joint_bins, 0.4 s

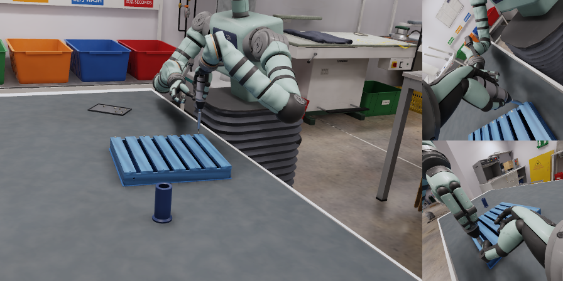R joints 48 9 -52 109 48 -54 93, 360 216 144, -39 83 -41, 91 42 0, 28, tips 13 11 91, 13 68 91, 5 37 62. L joints 23 60 11 131 146 -119 4, 340 253 182, 0 -2 -100, 0 100 -2, 26, tips 12 -18 104, 19 -55 106, 5 -57 105. Torso joints 185. Base. Camera 1025 1567 567, -46 -82 -35, -88 46 9

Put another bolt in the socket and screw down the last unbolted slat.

128 128 128 128 128 128 128 90 128 128 128 128 128 128 128 128 128 125 127 129 129 127 128 127 33 128 128 128 128 128 128 128 128 128 128 128 128 128
